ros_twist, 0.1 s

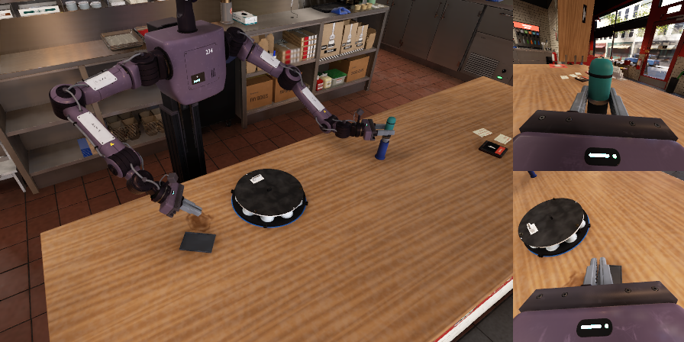R 535 -368 141, 51 57 -65, 73 -68 -2, 5. L 754 541 155, 77 64 6, 64 -77 0, 37. Base. Camera 1197 -748 928, -55 54 -64, 70 71 0

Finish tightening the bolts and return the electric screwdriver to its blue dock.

right_twist: {linear: {x: 0.003, y: -0.001, z: -0.002}, angular: {x: 0.00, y: 0.00, z: 0.00}}
right_gripper: {position: 0.007}
left_twist: {linear: {x: 0.004, y: -0.004, z: -0.004}, angular: {x: 0.00, y: 0.00, z: 0.00}}
left_gripper: {position: 0.059}
cmd_vel: {linear: {x: 0.000, y: 0.000}, angular: {z: 0.00}}
